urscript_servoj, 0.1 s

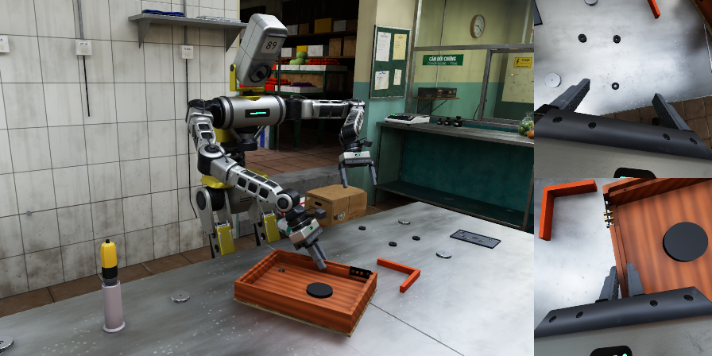R joints 65 22 -82 49 -107 39 2, 667 -157 48, 51 25 -82, 43 -90 0, 16. L joints 92 72 -107 125 -119 54 43, 439 246 176, 47 -17 -86, -34 -94 0, 110. Torso joints 429. Base. Camera 1466 -965 587, -77 58 -25, 60 80 2
servoj([1.1377, 0.3917, -1.4396, 0.8521, -1.8754, 0.6749, 0.0409]) # right
rq_move(219) # right
servoj([1.6039, 1.2493, -1.8623, 2.1897, -2.0772, 0.9412, 0.7549]) # left
rq_move(0) # left
set_torso([0.429])
set_base([0.000, 0.000, 0.0000])

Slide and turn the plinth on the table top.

servoj([1.1378, 0.4462, -1.4738, 0.9324, -1.8413, 0.6587, 0.0111]) # right
rq_move(255) # right
servoj([1.5987, 1.2492, -1.8651, 2.1921, -2.0881, 0.9381, 0.7617]) # left
set_torso([0.432])
